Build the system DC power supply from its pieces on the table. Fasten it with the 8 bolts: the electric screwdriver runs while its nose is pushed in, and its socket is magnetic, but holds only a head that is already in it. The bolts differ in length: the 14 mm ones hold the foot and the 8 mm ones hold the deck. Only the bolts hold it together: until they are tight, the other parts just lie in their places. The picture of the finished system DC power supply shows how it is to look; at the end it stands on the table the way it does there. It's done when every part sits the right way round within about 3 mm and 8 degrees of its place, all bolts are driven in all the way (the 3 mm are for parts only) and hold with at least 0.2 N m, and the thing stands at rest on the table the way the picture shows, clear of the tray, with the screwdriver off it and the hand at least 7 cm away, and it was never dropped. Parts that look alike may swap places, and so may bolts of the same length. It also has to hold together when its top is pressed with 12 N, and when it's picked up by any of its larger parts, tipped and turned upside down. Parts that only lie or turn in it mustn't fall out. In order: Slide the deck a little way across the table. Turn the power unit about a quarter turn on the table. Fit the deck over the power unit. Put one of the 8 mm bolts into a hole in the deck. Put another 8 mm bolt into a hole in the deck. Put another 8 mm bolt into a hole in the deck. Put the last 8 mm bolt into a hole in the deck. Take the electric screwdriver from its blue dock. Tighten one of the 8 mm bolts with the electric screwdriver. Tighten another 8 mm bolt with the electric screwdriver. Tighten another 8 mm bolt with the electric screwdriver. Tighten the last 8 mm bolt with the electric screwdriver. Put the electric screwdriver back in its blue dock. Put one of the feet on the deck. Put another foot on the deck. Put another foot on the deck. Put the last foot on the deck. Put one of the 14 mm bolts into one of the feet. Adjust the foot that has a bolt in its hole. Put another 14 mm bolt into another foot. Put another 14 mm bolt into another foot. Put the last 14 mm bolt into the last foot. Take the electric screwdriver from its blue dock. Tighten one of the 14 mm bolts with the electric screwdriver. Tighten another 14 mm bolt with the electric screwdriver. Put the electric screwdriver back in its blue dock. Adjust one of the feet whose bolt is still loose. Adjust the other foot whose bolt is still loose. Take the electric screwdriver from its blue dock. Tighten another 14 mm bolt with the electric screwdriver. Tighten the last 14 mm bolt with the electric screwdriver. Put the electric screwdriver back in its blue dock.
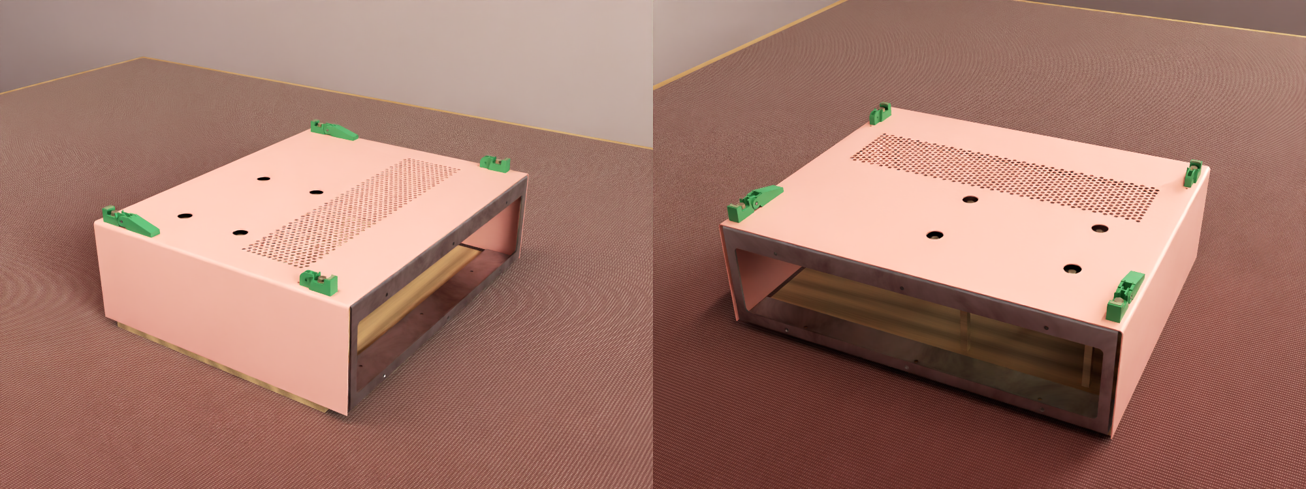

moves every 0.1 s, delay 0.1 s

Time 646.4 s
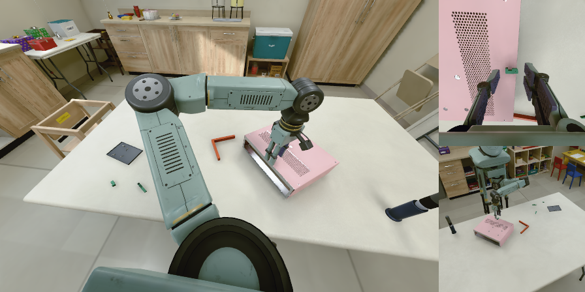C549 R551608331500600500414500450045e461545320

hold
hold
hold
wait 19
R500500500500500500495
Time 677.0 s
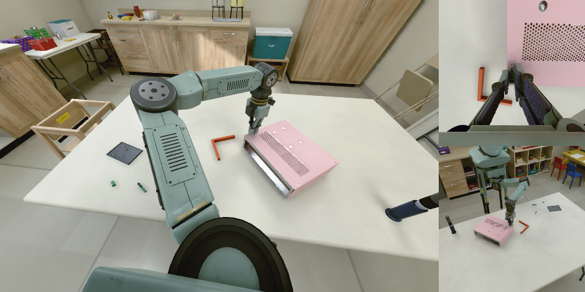C549 R536614372500600499549499413009e461548321

hold
hold
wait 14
R500500501
hold
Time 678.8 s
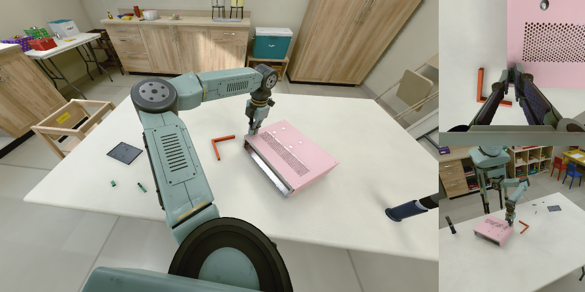C549 R536615372500600500549500413009e461548321

hold
hold
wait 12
R500500500500500500509
hold
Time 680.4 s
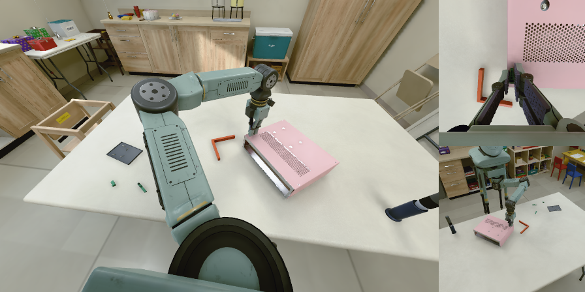C549 R536615372500600499549500413010e461548321

hold
hold
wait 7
R500498500500500500505
R500494500
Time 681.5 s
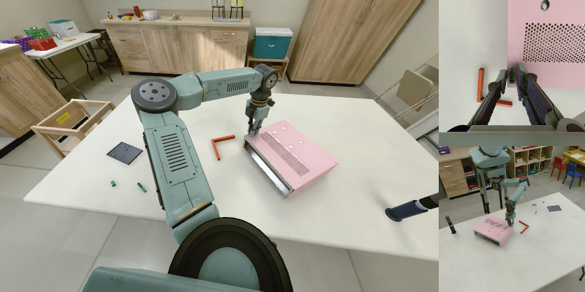C549 R536615372500600499549499413018e461548321

R500491500500500500507
R500490500
R500493500
hold
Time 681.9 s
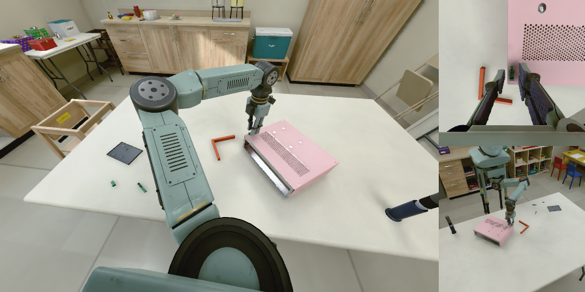C549 R536611372500600500549500413026e462546321

hold
hold
R500500500
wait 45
R499498500500500500503
R497492500
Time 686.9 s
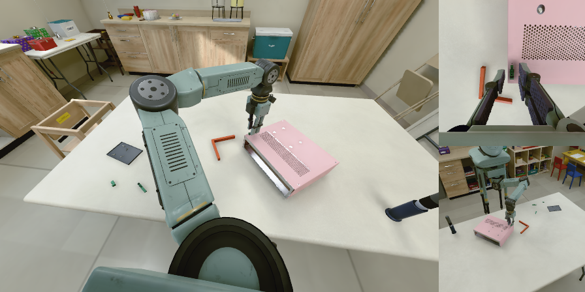C549 R535610372500600499549499413026e461546321

R492486498501501499509
R484480495501501498500e483495489
R475477492501501498510e474500485
R464483490501501498500
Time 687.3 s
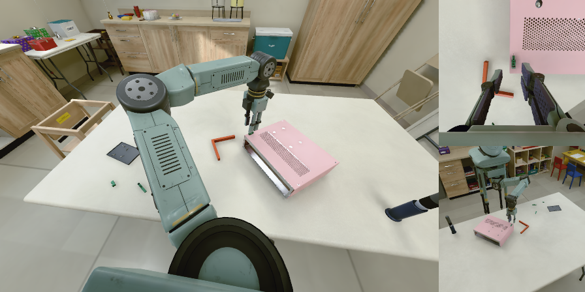C549 R529602370502600501548500412041e455545316

R455492488501502497511
R451497487501502497500
R451499486501501498511
R450500486500501498500
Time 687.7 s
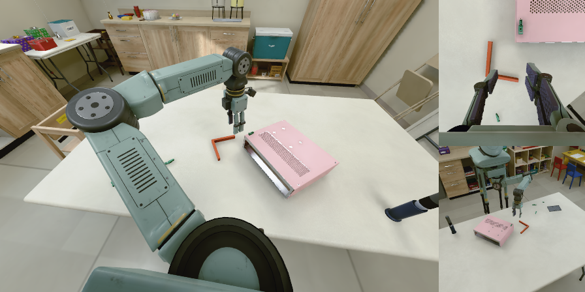C549 R508600364506600504546500411057e437546302

R450500487500501498511
R450500488501501498500
R452500488501501498511
R451500487500501498500
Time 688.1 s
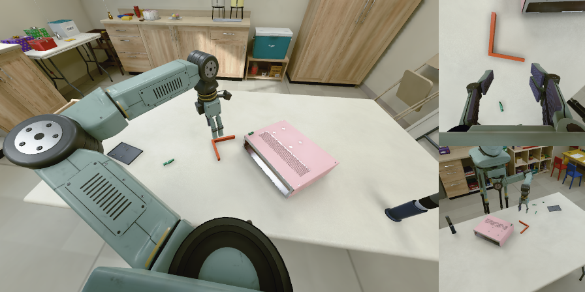C549 R486600359510599505544500410073e424550285

R450500487500502498511
R452500488501502498500
R451501488501501498511
R452503488501501498500
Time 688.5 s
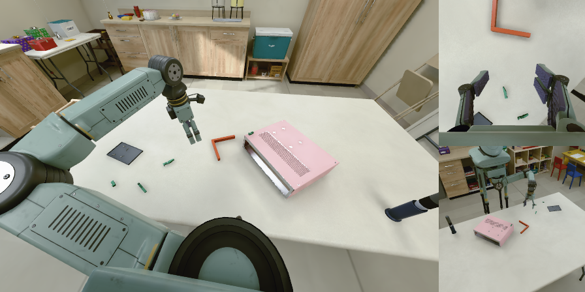C549 R464600353514599506542500409089e416556269

R453508488501501498509
R457516488501501497500
R463525490501501497503
R468535492501501498500
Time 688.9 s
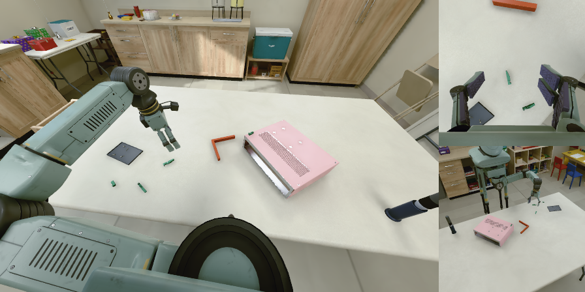C549 R445607348519598508540500408099e411564257

R474539494501501498500
R480538496500501498500
R485530497500501499500
R490522498501501500500
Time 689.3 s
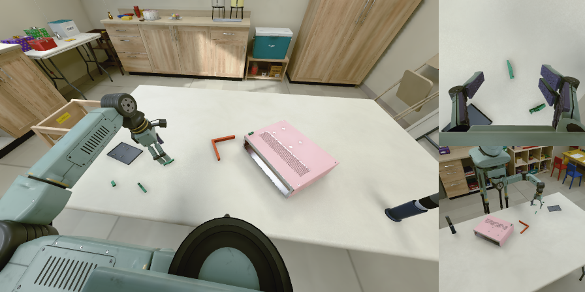C549 R436623346522597508538499408099e410574251

R494514498
R497506499500500500500
hold
hold
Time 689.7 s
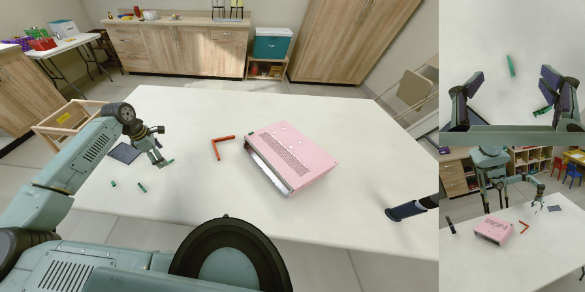C549 R434627345523597509538500407099e410577250

hold
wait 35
R501501500500503500503
R501502500500509502500
R502503500500517503491
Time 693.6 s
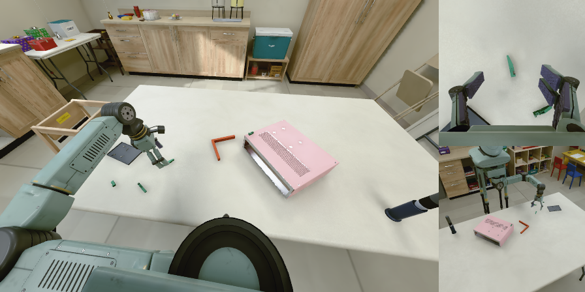C549 R434627345523597508534500406102e410576251

R502504500500524504500
R502505501500528505486
R503505501500529506500
R503505501500530506496
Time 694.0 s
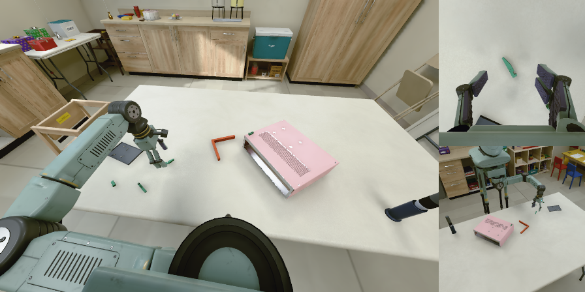C549 R435629346518598501497501400087e411576257

R503505501501530505500
R503505501502530505496
R503504500502530505500
R502504501503529505497
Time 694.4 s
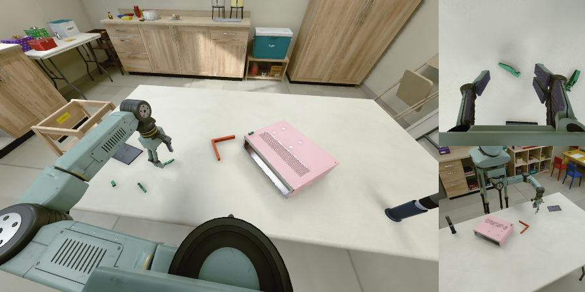C549 R437631346509600497453501412078e411575260

R502505501503530505500
R502505501502525504500
R502503501502519503500
R502501501502512501500
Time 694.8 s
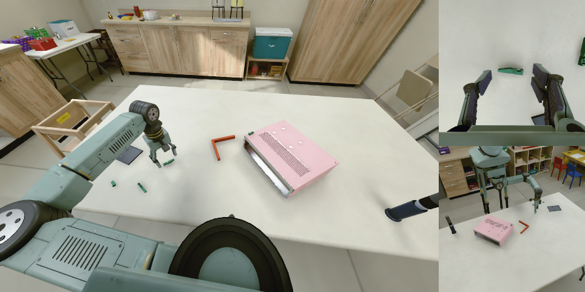C549 R437633346501600498421500439074e411575260

hold
R500501500500501500503
hold
R500500500500500500497
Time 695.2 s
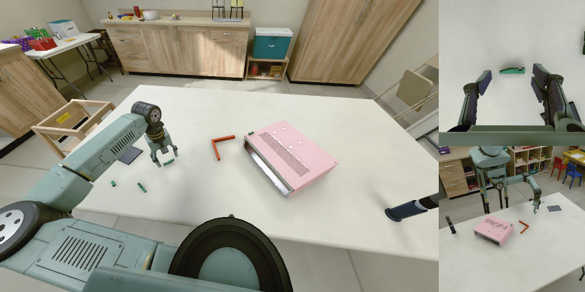C549 R438633347500600500416500445078e411575260

hold
hold
hold
hold
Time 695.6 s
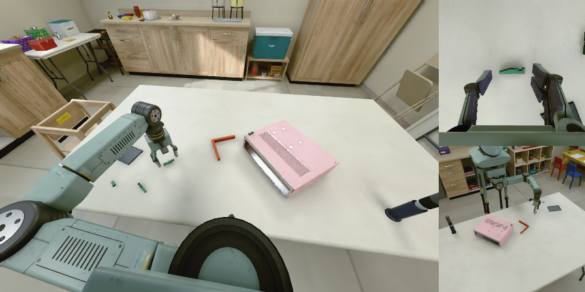C549 R438633347500600500417500445073e411575260

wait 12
R500500500500500500494
R500504500
R500509500500500500494
R500511500e500509500
R500510499
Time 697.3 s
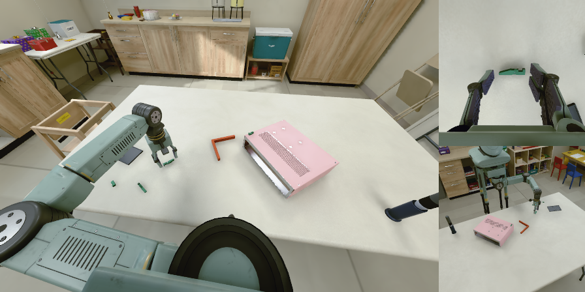C549 R438635347500600500417500445065e411577260

R500508499
R500507500
hold
hold
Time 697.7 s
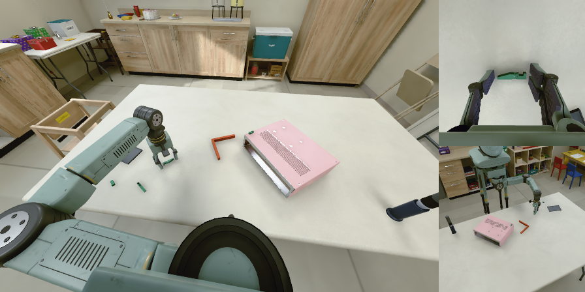C549 R438638346500600500417500445064e411577260

R500500500500500500485
hold
hold
hold
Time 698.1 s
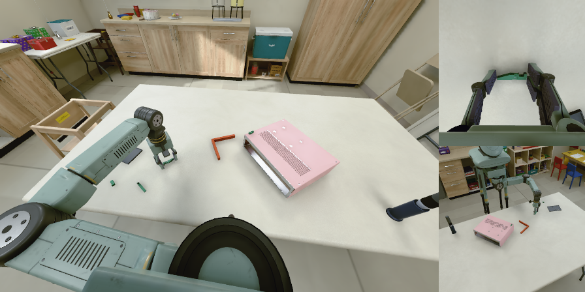C549 R438638346500600500417500445054e411577260

hold
R500500500500500500493
R500500500500500500504
hold
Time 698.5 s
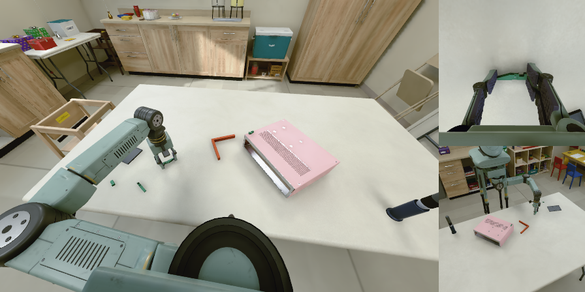C549 R438638346500600500417500445054e411577260

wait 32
R500499500
R500493500
R501486500499500500500
R506478500497501498500
R512471499494501496500
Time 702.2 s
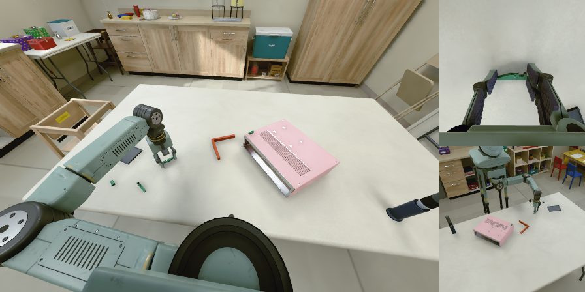C549 R438634346500600499416499445054e412574261

R516463498492501495500
R519457497491501495500e506471517
R521458496491501494500e509462516
R524460496490501494500e512456516
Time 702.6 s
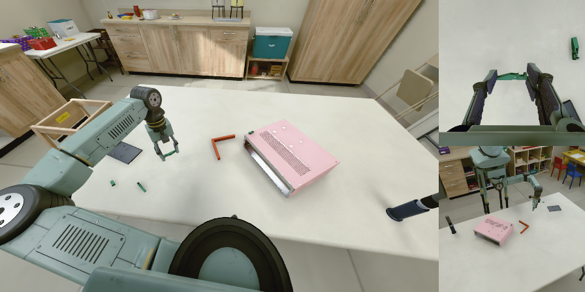C549 R446617345507599487416499446054e414562268

R529464494489501493500
R535468493489500493500e511481519
R540478492489500493500
R545486492489501493500
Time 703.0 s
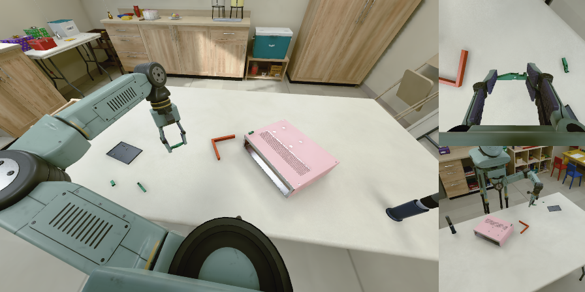C549 R460602343517594472415499447054e419552276

R547494492490501494500
R547499492490501494500e510502522
R548500491490501494500
R547500491491500494500
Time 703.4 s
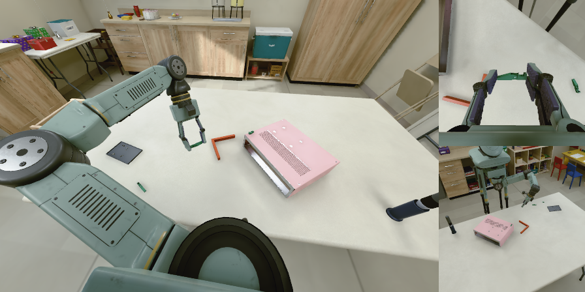C549 R480599339524587457414499449054e424552287

R547500493491500494500
R547499494490501494500e514507525
R548500493490501494500
R548501492491500494500
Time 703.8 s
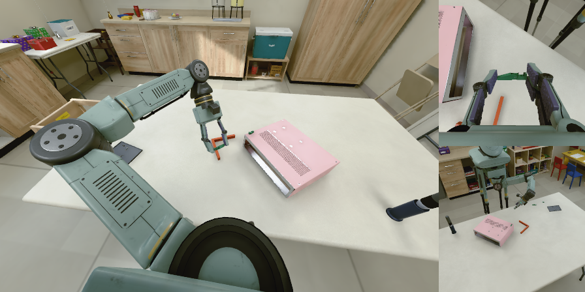C549 R501599336531578445413499450054e430556298

R547501492491500494500e517511523
R546500492491500494500
R548499492490500494500
R548498492490501494500e522513524
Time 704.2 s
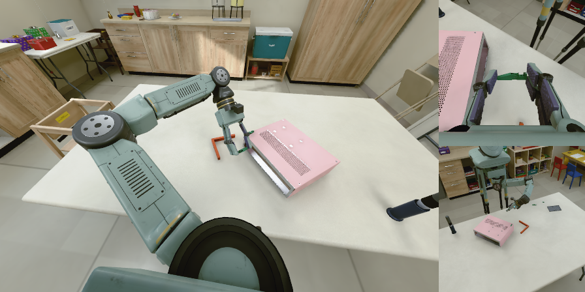C549 R523598332536566434413499451054e439561309

R546499492491501494500
R547501491491500494500
R547505491490500494500
R543510492490500494500
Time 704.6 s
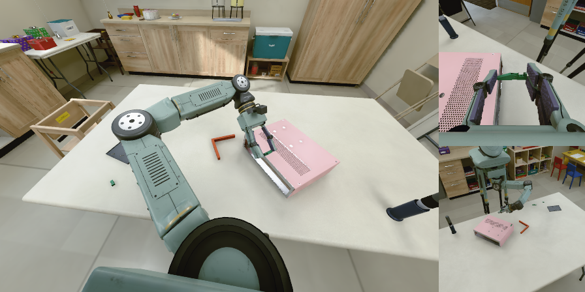C549 R543598328540552425412499453054e450569319

R533517494491500494500
R523522496493500495500
R513520498495500497500
R507515499497500498500
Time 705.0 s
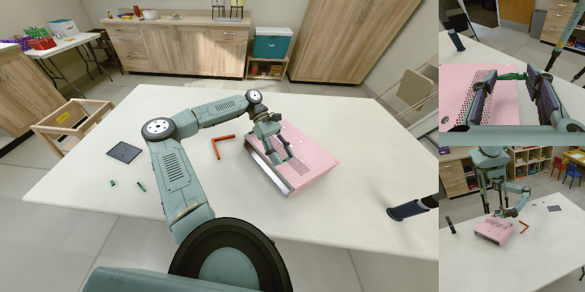C549 R557606326543539418411500454054e457580324

R503508500
hold
hold
hold
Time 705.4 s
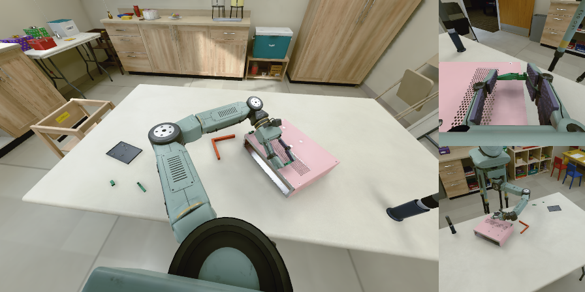C549 R558609326543537418412500453054e458582324

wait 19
R500502499
R500506499
R500509500
R501511500
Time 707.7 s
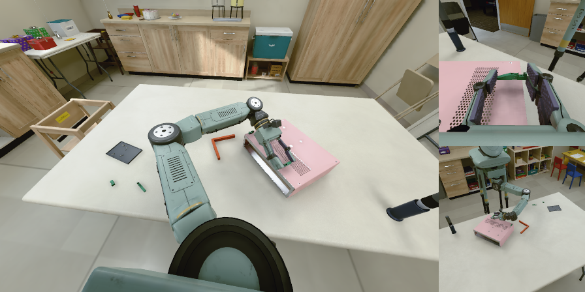C549 R558611326543537418411500453054e458583324

R501510500
R500507500
R500504500500500500514
R500502500500500500510
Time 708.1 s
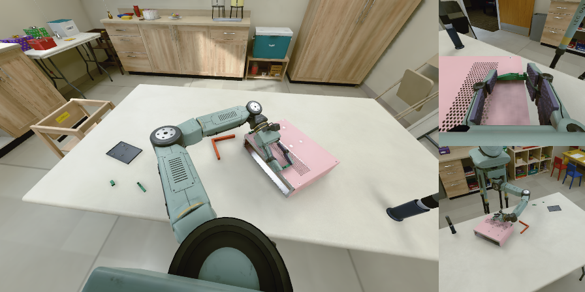C549 R558614326543537418411500454054e458585324

hold
hold
hold
hold
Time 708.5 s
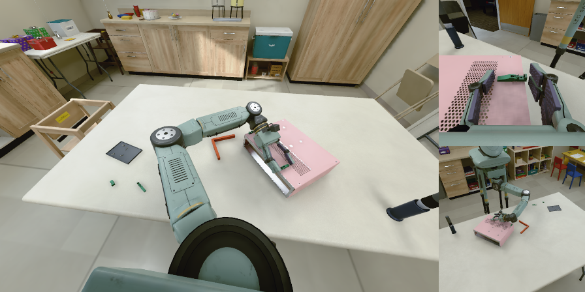C549 R558615326543537418411500454064e458585324

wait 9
R500499501
R499493502
R498488503502502500496
R497489502507509501500
R497492500513516501491e519476511
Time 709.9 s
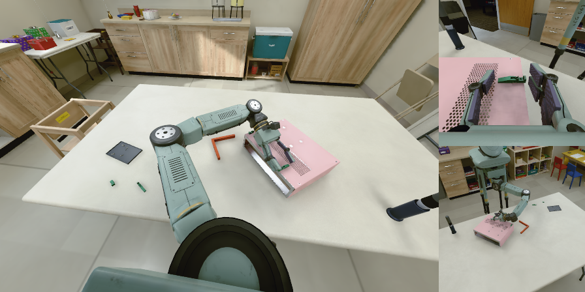C549 R557611327541539418410501456062e460582325

R499495498516520501500
R499497497517522502495
R499498498518523502500
R500499498519524501495
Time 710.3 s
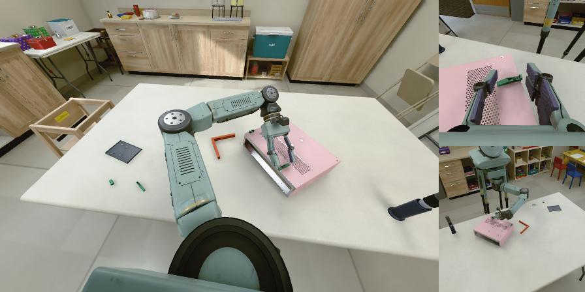C549 R557608326514560421401506487050e471570330

R500499497519524500500e520475505
R500498497520524498496e516468501
R500499498519524496500e511468498
R500499498518524495496e507466495
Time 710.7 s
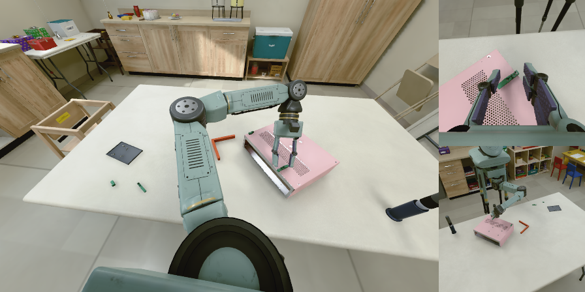C549 R557609325490581442403506525041e478559331

R501498498517523492500e501470493
R501498498516523490497
R501498498516524489500
R501497498516524488500
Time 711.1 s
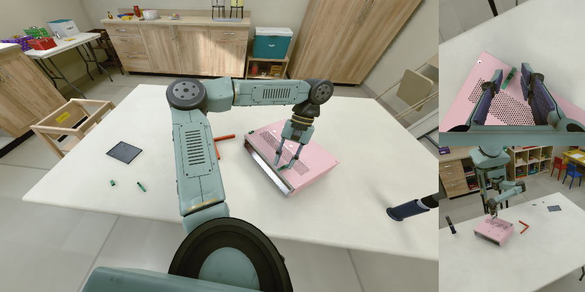C549 R557608324485594470420506560033e476550328

R502498498515523488497
R501498498513522489495
R501499498510518491500
R501499499507512494500
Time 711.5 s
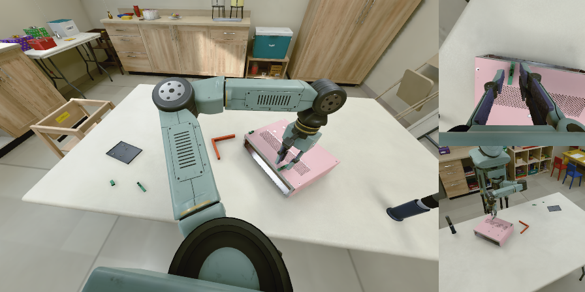C549 R558607323496600495446502584028e469550326

R501499500504506497500
hold
hold
hold
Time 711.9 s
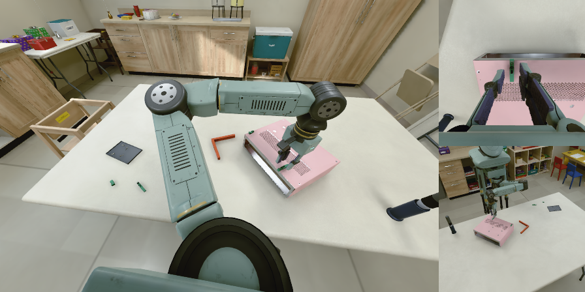C549 R558607323500600500453499588027e468551325

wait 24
R500501500500500500495
R500505499
R500509499500500500493
R500510500
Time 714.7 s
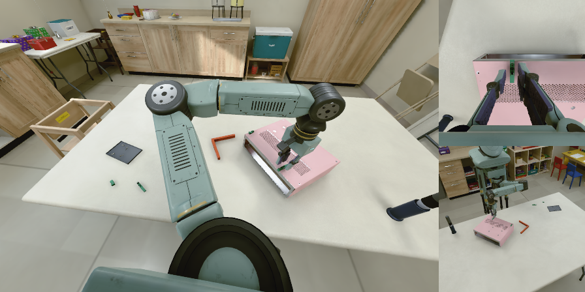C549 R558609322499600500453500588020e468552325

R500510500
R500510500
R500508500
R500504500
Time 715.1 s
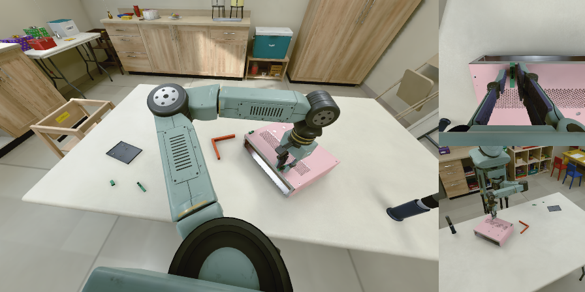C549 R558613322500600500453500588020e468554326

hold
R500500500500500500487
hold
hold
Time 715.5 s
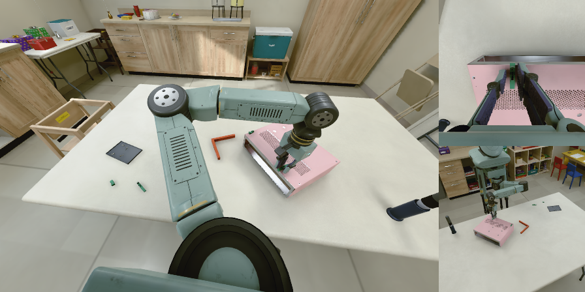C549 R558613322500600500453500588014e468554326

hold
hold
hold
R499500500500500500497
hold
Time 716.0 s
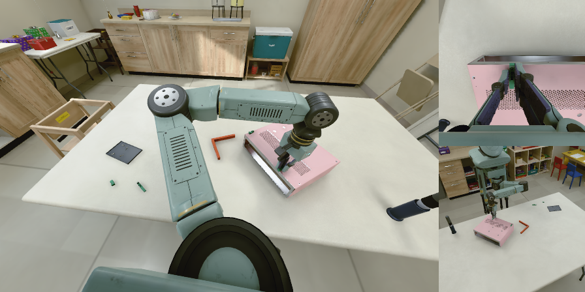C549 R558613322500600500453500588009e468554326

R500500500
hold
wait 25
R500495501500499500500
R500488502500497500500
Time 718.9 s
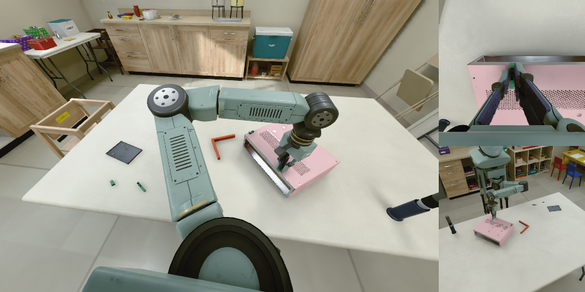C549 R558612323500600500453500588009e468553326

R502483506500488500500
R504481511500478500500e503482496
R504486517500473500500
R505492522500470500500
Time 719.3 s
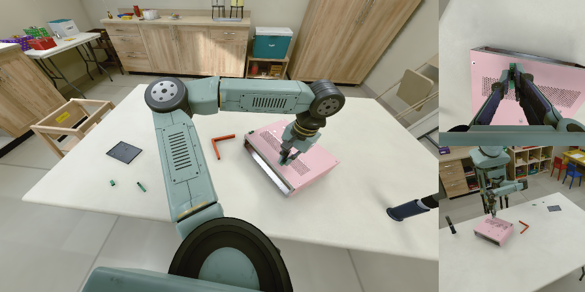C549 R559605328499600500429500571009e469547324

R506497524500469500500
R506498524500469500500
R506499524500470500500e508499503
R507500525501470500500e509509507
